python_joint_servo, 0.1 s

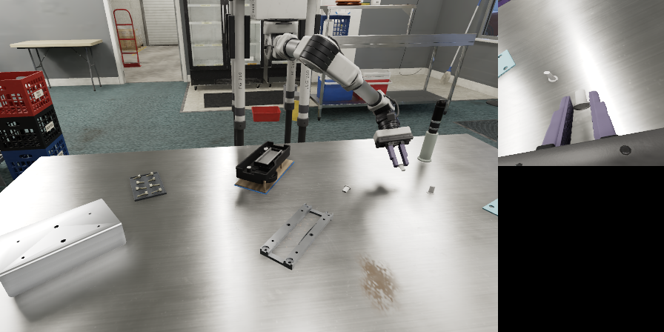R joints -2 96 -123 111 37 -88 -39, 687 327 58, 80 -2 -60, -13 -98 -14, 22. Torso joints 654. Base. Camera 1505 -268 520, -88 10 -47, 11 99 -1
arm.servo_j([-0.038, 1.673, -2.149, 1.944, 0.638, -1.530, -0.687])
arm.gripper.move(0.022)
torso.move(0.654)
base.move(0.000, 0.000, 0.000)

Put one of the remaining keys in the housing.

arm.servo_j([0.104, 1.699, -2.005, 2.019, 0.726, -1.544, -0.530])
arm.gripper.move(0.020)
torso.move(0.652)
